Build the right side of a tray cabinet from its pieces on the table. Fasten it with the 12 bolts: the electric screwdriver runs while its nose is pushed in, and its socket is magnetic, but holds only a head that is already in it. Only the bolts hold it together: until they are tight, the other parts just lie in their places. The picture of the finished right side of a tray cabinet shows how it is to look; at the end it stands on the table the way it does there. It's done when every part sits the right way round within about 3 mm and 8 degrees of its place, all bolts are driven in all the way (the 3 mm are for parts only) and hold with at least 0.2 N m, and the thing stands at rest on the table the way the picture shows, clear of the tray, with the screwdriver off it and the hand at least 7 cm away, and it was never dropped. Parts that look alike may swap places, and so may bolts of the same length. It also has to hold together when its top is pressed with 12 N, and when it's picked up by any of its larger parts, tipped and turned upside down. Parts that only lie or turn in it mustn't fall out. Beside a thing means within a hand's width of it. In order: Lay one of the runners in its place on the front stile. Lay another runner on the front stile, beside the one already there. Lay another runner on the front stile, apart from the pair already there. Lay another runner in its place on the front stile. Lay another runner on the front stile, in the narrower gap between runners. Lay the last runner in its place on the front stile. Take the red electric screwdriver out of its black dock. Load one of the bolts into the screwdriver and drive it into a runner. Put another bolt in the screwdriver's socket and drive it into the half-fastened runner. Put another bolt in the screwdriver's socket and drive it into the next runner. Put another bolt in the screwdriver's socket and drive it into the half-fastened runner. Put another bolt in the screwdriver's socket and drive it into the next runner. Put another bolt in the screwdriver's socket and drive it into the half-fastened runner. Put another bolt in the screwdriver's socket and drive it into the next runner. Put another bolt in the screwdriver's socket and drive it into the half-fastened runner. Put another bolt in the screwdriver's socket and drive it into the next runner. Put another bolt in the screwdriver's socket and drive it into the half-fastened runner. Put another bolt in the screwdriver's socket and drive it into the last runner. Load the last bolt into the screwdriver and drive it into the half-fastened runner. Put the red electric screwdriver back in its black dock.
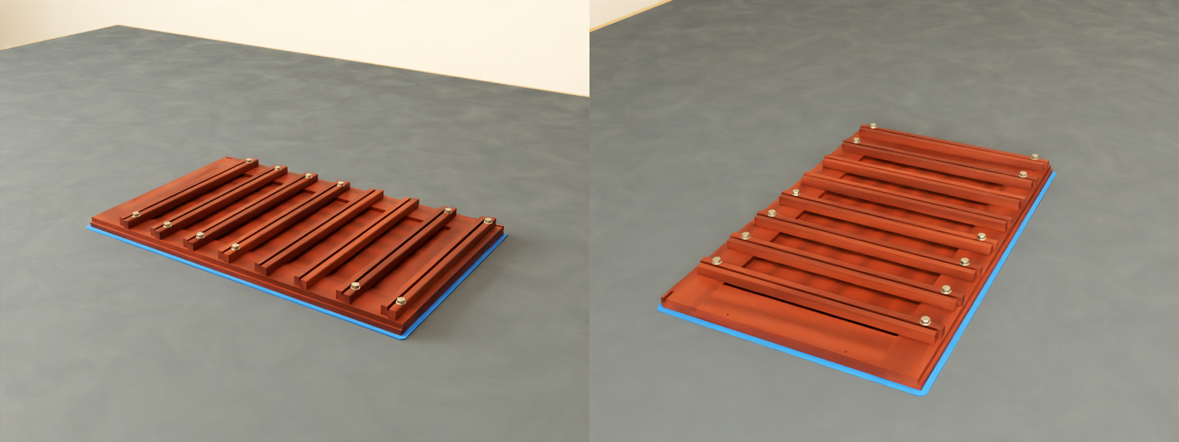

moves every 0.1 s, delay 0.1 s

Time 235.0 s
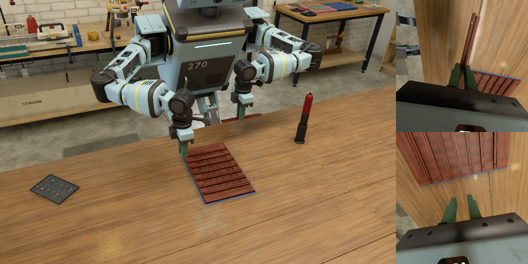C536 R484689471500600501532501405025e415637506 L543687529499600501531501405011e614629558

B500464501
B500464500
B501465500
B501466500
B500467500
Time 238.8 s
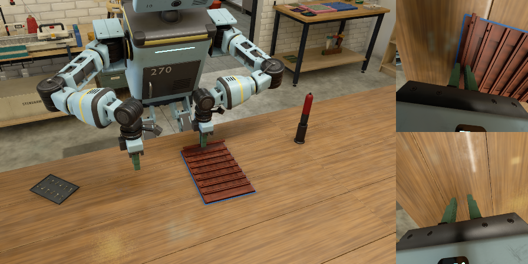C536 R446689457500600501533501405025e377637491 L505711514500600501531501405011e574643546

hold
hold
hold
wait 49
L499502500
L498504501499500500500
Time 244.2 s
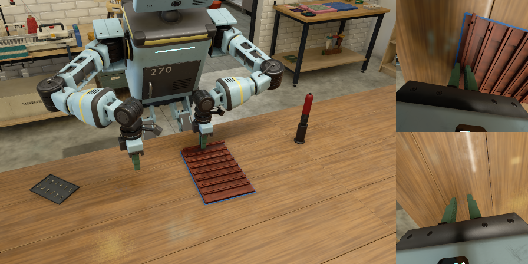C536 R446689457500600501533501405025e377637491 L505712514499600501531501405011e574643546

L498506501
L499507500
L500507499
L500506500
hold
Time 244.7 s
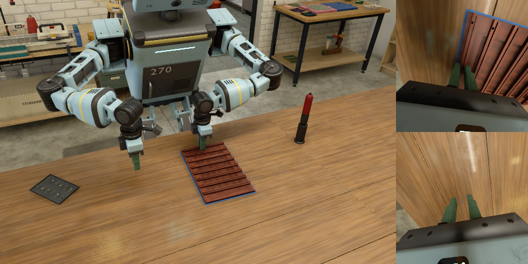C536 R446689457500600501533501405025e377637491 L504714515500600500531500405011e573645546

L501505500
L501504500
hold
hold
L501503499
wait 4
Le500516506
hold
hold
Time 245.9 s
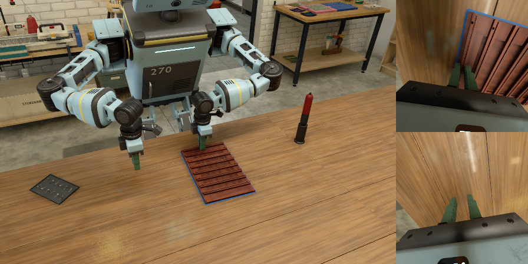C536 R446689457500600501533501405025e377637491 L504714515499600500531500405011e573647547

hold
hold
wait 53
L501503500500500500515
L501503500500500500514
hold
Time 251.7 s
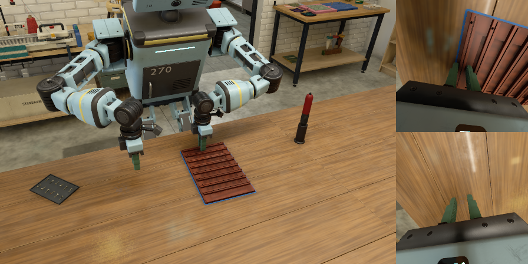C536 R446689457500600501533501405025e377637491 L505714514499600500531500405025e573649547

hold
L500502501
L500498501
L500492501
L502485500
L507481501500501500535
L515479503500502500500
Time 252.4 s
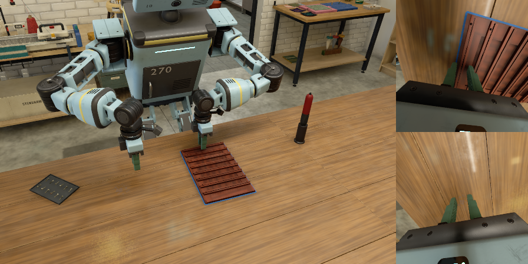C536 R446689457500600501533501405025e377637491 L505711515499600500531500405025e574647547

L524476505500503500500
L534474506500504500500
L542474507501505500500
L545474507501506500500
L546475507500506499500
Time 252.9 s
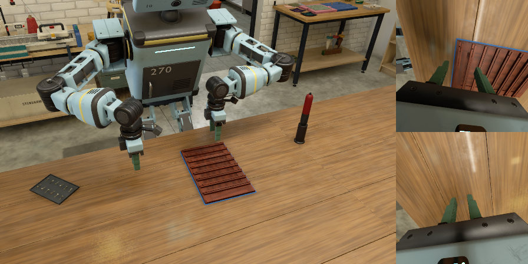C536 R446689457500600501533501405025e376637491 L520698517499600500525500403060e587638556

L546475507500506499500
L546475508501506500500
L546474508501505500500e520482535
L546474508500505500500
L546473508500506500500
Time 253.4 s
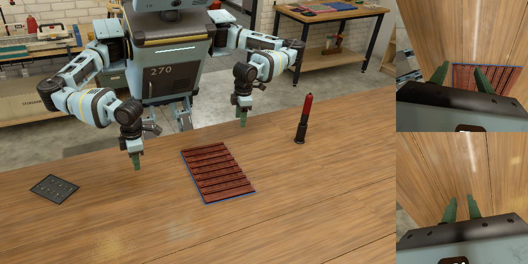C536 R446689457500600501533501405025e376637491 L546683521499600500513501401060e601629575

L547474509501506499500
L547474508500506499500
L546474508500506500500
L546474508500505500500
L546474507500505499500
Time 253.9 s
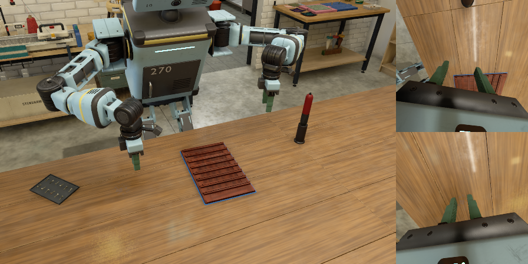C536 R446689457500600501533501405025e377637491 L572668525499600500502500400060e608623593

L546474507501506499500
L545474507501506500500e501490514
Re500501500 L546474507500506500500
L544475507500505499500e501493509
L539479507500505499500
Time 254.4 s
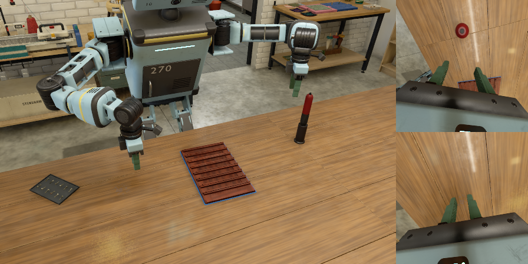C536 R446689456501600501533500405025e377636491 L597653528499600500491500400060e609619602

L531480505500504499500
L522488504500502500500
L513493502500502500500
L506497500
hold
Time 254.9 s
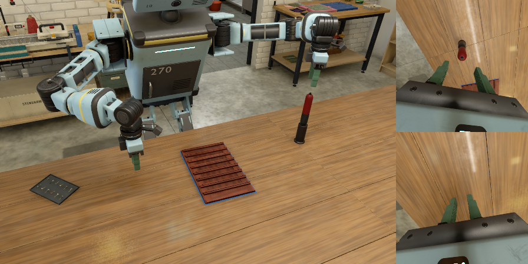C536 R446689457500600501533501405025e377637491 L613645531499600500484500401060e609616604

hold
hold
hold
hold
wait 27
L500504500
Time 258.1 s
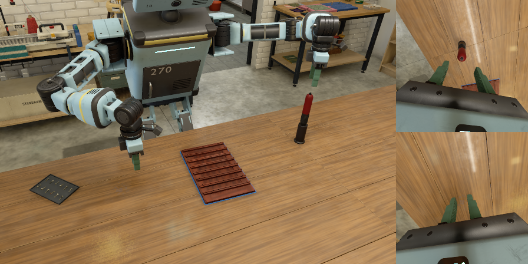C536 R446689457500600501533501405025e377637491 L613645530499600500484500401060e609616603

L500509500
L500517500
L501525500
L501532500
L500537500
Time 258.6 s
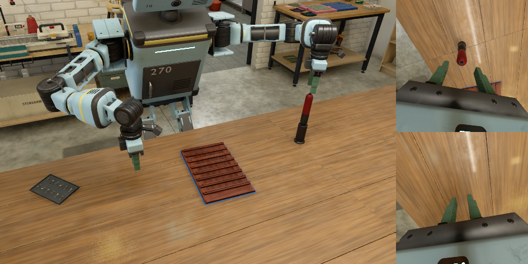C536 R446689457500600501533501405025e377637491 L613654530499600500484500401060e610619605

L500538500
L500534500
L500528500
L500521501
L500514501e500500502
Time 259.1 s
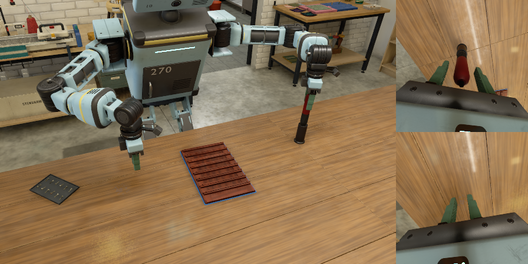C536 R446689457500600501533501405025e377637491 L613672530499600500484500401060e610624607

L500508500
L500503499
hold
L500500500500500500460
L500500500500500500460
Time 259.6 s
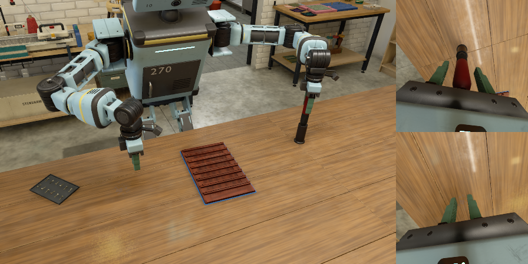C536 R446689457500600501533501405025e377637491 L613675531499600500484500401060e610624608

L500500500500500500460
L500500500500500500460
hold
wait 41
R499500500500500500484 L500499500
R493501500500498500500 L500494500
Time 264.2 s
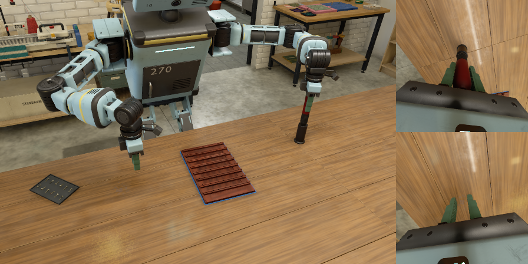C536 R446689457500600501533501405025e377637491 L613675531499600500484500401030e610624608

R486502501500495500500 L500487500
R475504503500492500500 L499476500
R464506505500489500500 L499466500
R455509506500486500500 L499459500
R450510507500485500500 L499456499
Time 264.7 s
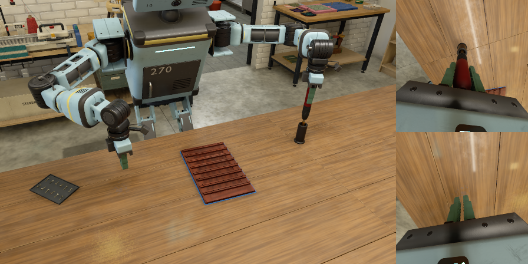C536 R433692458500600501546501411009e367637496 L613664531499600500484500401030e610622607

R448510507500485500500 L495461499
R448510506500484500500 L487469498499500502500
R448510506500484500500 L476480496499501505500e499492496
R448510506500484500500 L465491494498501507500
R448510506500484500500 L455503492497501508500
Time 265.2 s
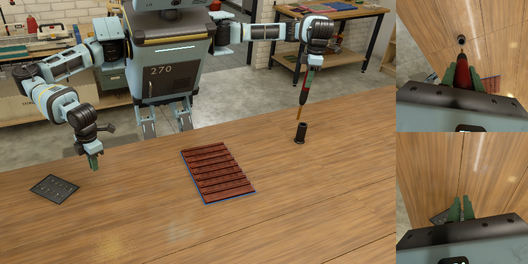C536 R404697462500600500571500429009e347633511 L605647529494600499483498401030e609617604

R449511506500485500500 L449512491497502510500
R455508505500486500500 L446513491497502511500
R463507504500488501500 L446513491497501511500e500504495
R474504503500492501500 L446512491496501510500
R483503503500495500500 L446512491496502510500
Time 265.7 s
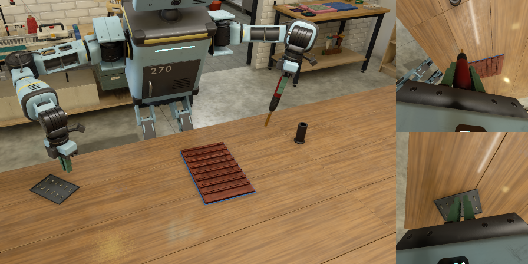C536 R380702466500600500586500450009e336628526 L576654525476597494482489402030e609620601

R492501501 L446512491496502511500
L446512491496502511500
L446512491496501511500e498507485
L446512491496501511500
L445511492496502511500
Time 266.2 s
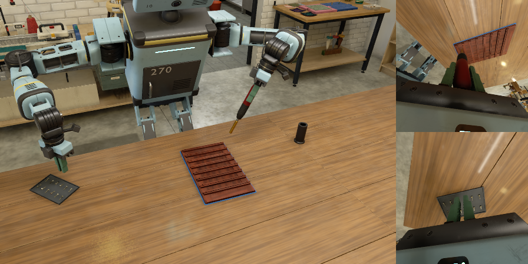C536 R377703466500600500588500452009e335628528 L546661521457590488482479404030e608624595

L447511492496502511500
L453511492496501509500e494510480
L461509493497501508500
L472506495498501506500
R500500500 L482504496498500504500
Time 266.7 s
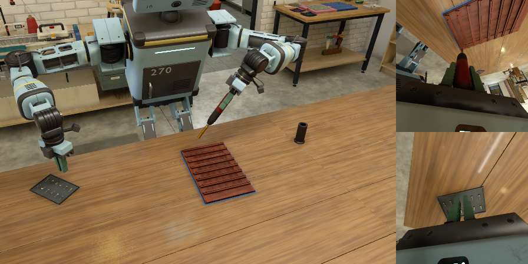C536 R377702466500600500588500452009e335628528 L521666518443580485484471406030e605630583

L492501498
hold
L500499500
L500499500500500501500
hold
hold
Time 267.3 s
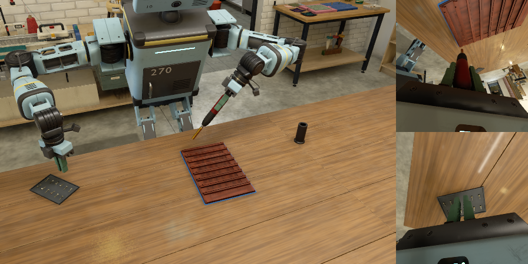C536 R377702466500600500588500452009e335628528 L518667517441579484485469406030e604632581

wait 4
B501499500
B504493500
B509485500
B514478500
B517473500
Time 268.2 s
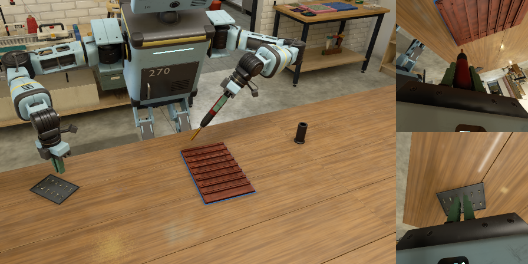C536 R374702462500600500588500452009e333628525 L515667513440579484485469406030e602632578

B518471500
B517472500
B515477500
B511483500
B505492500
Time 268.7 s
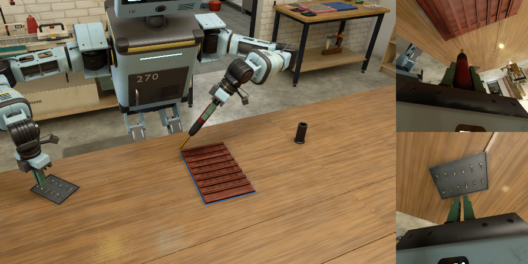C536 R363703448500600500588500452009e322628511 L504667499441579484485469406030e591632564

hold
hold
L501499501
hold
hold
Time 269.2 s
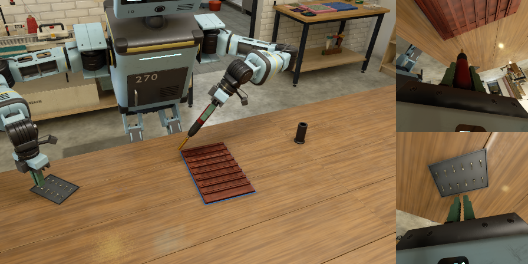C536 R363702448500600500588500452009e321628510 L504667498440579484485469406030e590632563

hold
hold
hold
hold
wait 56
R500504501
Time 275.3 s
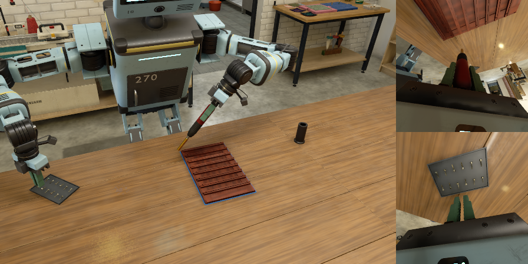C536 R363702447500600500588500452009e321628510 L504667498441579484485469406030e590632563

R500509503
R500514505
R500517506500499500500
R500517506
R501514505
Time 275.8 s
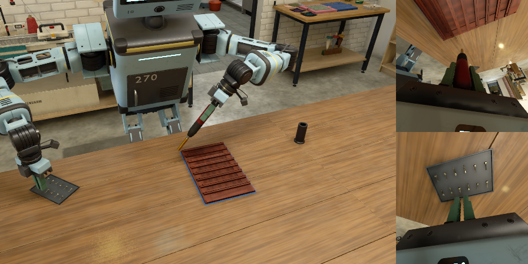C536 R363709450500600500588500453009e321629510 L504667498441579484485469406030e590632563

R500509504
hold
R500500500
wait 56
R500501500
R499503500500501500500
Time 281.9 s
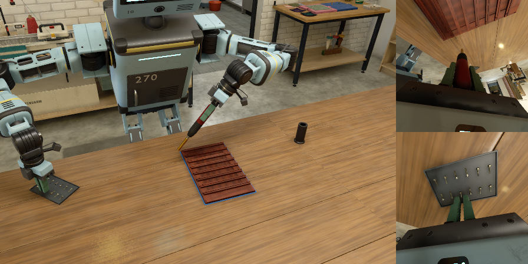C536 R363712451500600500588500453009e321629509 L504667498441579484485469406030e590632563

R499505499500502500500
R499506499500502500500
R500505500
R500504501
R500503501
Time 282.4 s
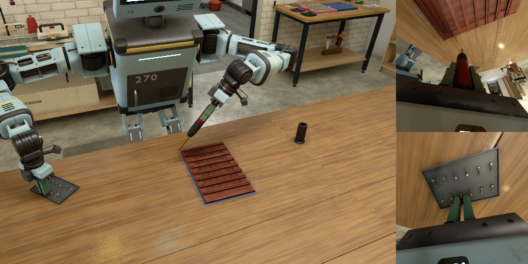C536 R363715451500600500587500451009e321630509 L504667498441579484485469406030e590632563

R500503500
R500503500
R500502500
R499503500
R500500500
hold
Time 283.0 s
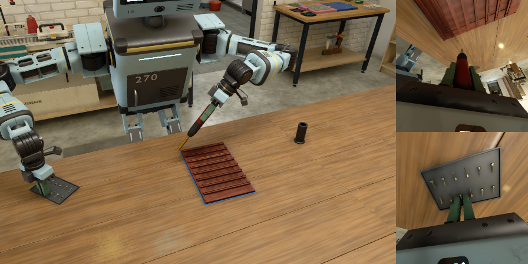C536 R363716451500600500587500451009e321630509 L504667498440579484485469406030e590632563

hold
hold
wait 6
R500500500500500500491
R500501500
hold
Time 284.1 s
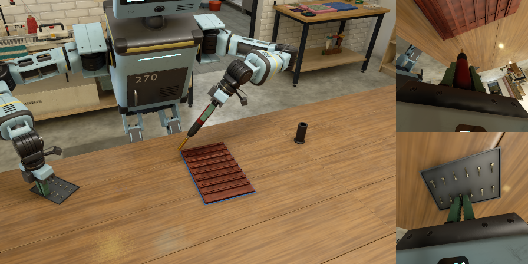C536 R363716451500600500587500451003e321631509 L504667498441579484485469406030e590632563

hold
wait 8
L499499500
R499498500 L495501499
R500494500 L490502497
R502488501 L483501495
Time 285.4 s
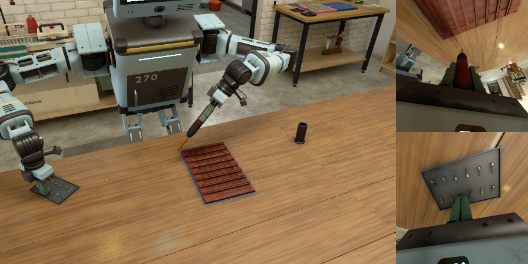C536 R363715451500600500587500451002e321630509 L502668498441579484485469406030e590632562

R504485502500501499500 L479500493
R512485505501503498500 L478500492
R522486509501505498500 L479499493
R533489512501508496500 L485498495
R541493516502510495500 L491497497
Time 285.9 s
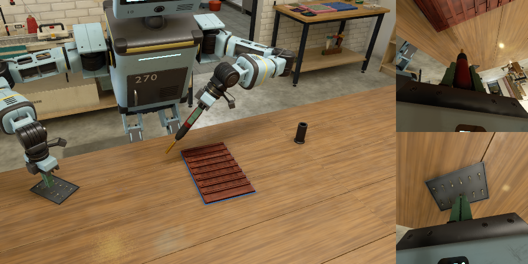C536 R370708453503600501584498446002e321629509 L491668494441579484485469406030e585633552

R547496519503511495500 L496497499
R551497519503511494500
R552498520503511494500
R551498520504512494500
R551497519504512494500e516511480
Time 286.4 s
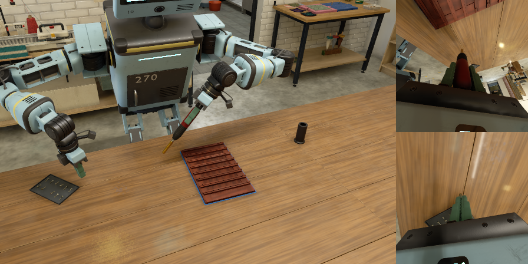C536 R397706463514599504570493429002e325634503 L489668494441579484485469406030e583633549

R551497519504512494500 Le501497501
R551497519504511494500
R550497519505511495500
R550498519505512495500
R550497519505512495500
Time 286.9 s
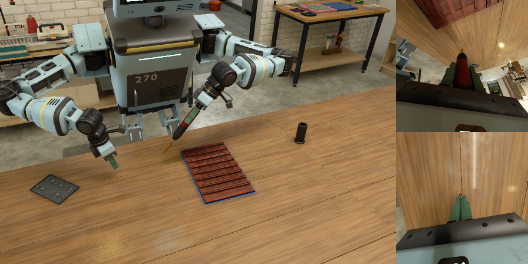C536 R426704473525596508552494415002e336641491 L489668494441579484485469406030e583632549

R550497519505511495500
R550496518505511495500
R544496517505510495500
R536497514504508496500
R526499510503506497500
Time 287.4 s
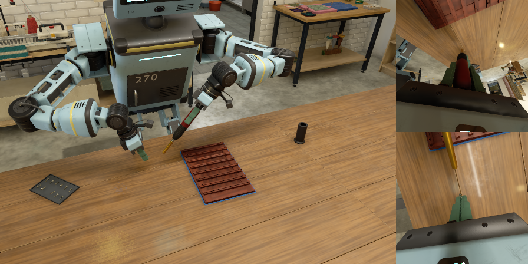C536 R452702483536593511533498406002e354651481 L490668494441579484485469406030e583632549

R517500507502504498500
R508500503
R502499501
hold
hold
hold
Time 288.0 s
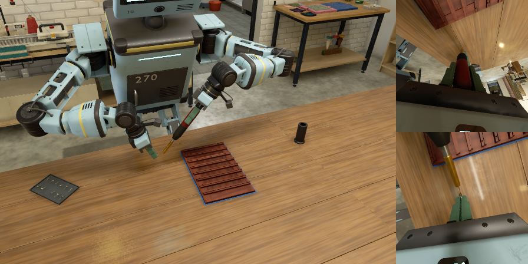C536 R458702485538592511528500404002e360655479 L489668494441579484485469406030e583632549

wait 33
R503501502
R509504504e509501497
R511505505
R510503503
R506501502
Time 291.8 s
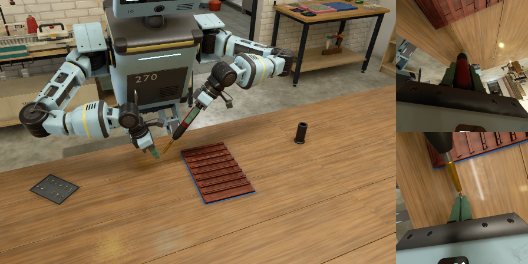C536 R461703486538592511528500404002e363655478 L490668494441579484485469406030e583632550

R504498502
R503496501
R501496500
R499497500501500496500
R499497500504500489500
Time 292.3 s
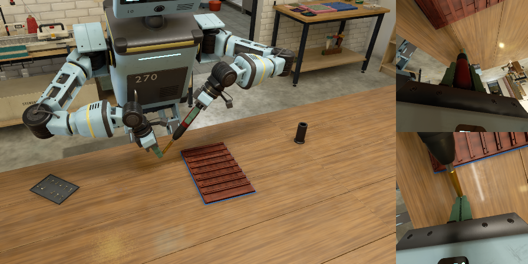C536 R463702487538592511528500404002e366656477 L490668494441579484485469406030e583632550

R499498500505500485500
R501499501505500484500
R503500502505500484500
R504501501505500484500
R503500500503500487500 L500500499494506498500
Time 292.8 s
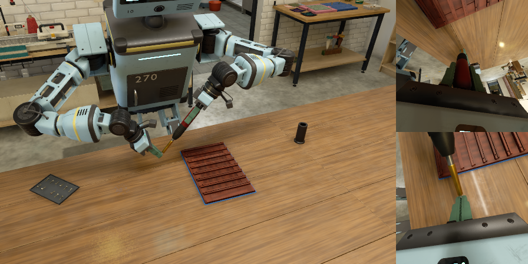C536 R464702487560578518528500404002e354658484 L490667494440578484485469406030e584632550

R502500501 L499501500485519495500
L499501500479528494500
L500500499477530493500
L499500499489514497500
L499500500510486503500
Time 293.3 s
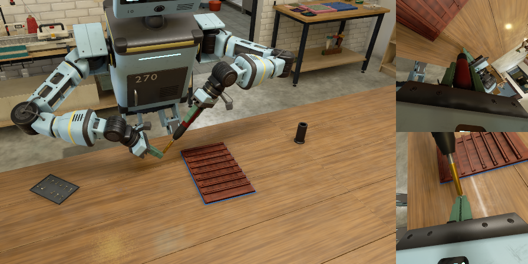C536 R464703487568570519528499404002e350659487 L490667494441579484450449430030e583633550

L499501500524466508500
L500501500529459510500e501494500
Re500499498 L500500500530458510500
L499499500531458509500
R501498500500500499500 L499499499518475506500
